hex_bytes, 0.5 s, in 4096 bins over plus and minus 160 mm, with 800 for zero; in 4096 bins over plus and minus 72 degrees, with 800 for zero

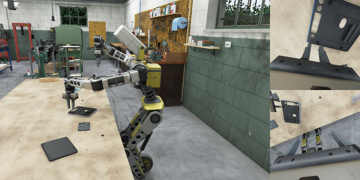R -303 277 1737, 0 100 -1, -6 1 100, 110. L -481 576 1481, -1 100 0, 96 1 -27, 26. Base. Camera 1395, 1 28 96, 100 -2 0

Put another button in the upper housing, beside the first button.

800800800800800800000504C857587FB7FA785C12800800800
